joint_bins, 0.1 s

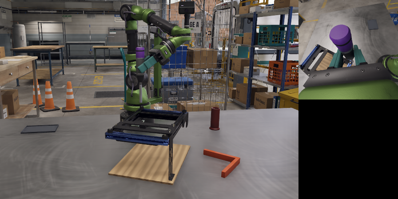R joints -12 -10 -17 124 -91 124 -93, 164 -180 301, -48 -67 -57, -80 60 -2, 35. Camera 859 -1052 431, -58 78 -22, 80 60 0

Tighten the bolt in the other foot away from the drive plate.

128 130 127 127 129 126 129 1
